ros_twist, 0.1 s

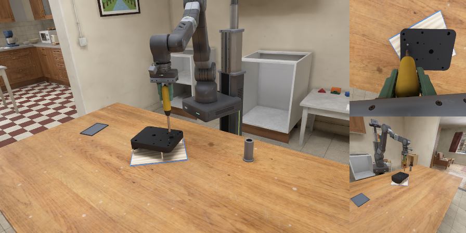R 500 290 287, -2 -1 -100, 63 -77 0, 34. Base. Camera 969 1173 630, -45 -80 -40, -85 52 -8

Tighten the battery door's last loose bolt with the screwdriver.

twist: {linear: {x: 0.032, y: 0.015, z: 0.001}, angular: {x: 0.00, y: 0.00, z: 0.00}}
gripper: {position: 0.024}
cmd_vel: {linear: {x: 0.000, y: 0.000}, angular: {z: 0.00}}
